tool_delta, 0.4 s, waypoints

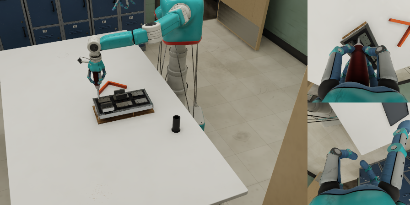R -208 980 2386, 0 100 0, -62 0 79, 13, tips 0 -13 111, 94 0 110, 0 13 111, -92 0 112. L -292 1020 1511, -3 100 -1, -53 -1 85, 26, tips 0 20 122, 19 0 122, 0 -19 122, -18 0 122. Base. Camera 1233, 0 61 79, 100 -1 0

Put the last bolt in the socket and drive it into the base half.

R500500500500500500501t500499500i503500497m500501500r497500497 L501501506500500500485t501471481i461501467m503538469r535501474 B500500500
